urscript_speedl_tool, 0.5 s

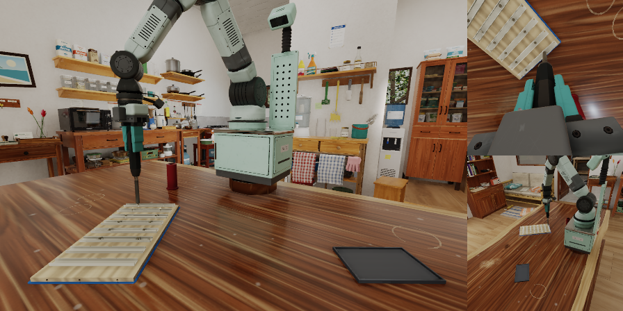R -294 77 614, 0 100 0, -85 0 53, 28. Camera 270, 0 16 99, 100 -1 0

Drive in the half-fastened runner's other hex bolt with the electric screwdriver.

speedl(in_tool([-0.001, 0.002, 0.004, 0.00, 0.00, 0.00]), a=5)
rq_move(255)
